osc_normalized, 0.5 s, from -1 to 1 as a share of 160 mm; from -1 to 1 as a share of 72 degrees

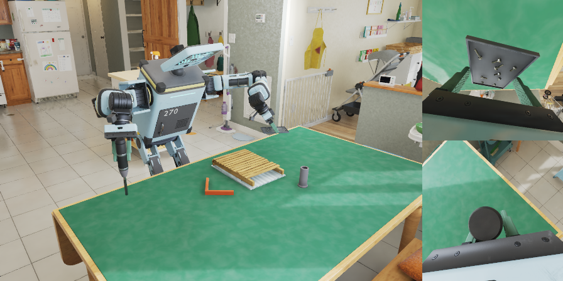R 663 -597 300, 40 -24 -88, -51 -86 0, 36. L 519 398 150, 31 45 -84, -82 57 0, 96. Base. Camera 1716 -1017 804, -73 57 -37, 62 78 0

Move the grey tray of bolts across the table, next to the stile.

[0.000, 0.000, 0.000, 0.000, 0.000, 0.000, 0.52, -0.073, -0.128, -0.223, 0.000, 0.000, 0.000, -0.56, 0.000, 0.000, 0.000]
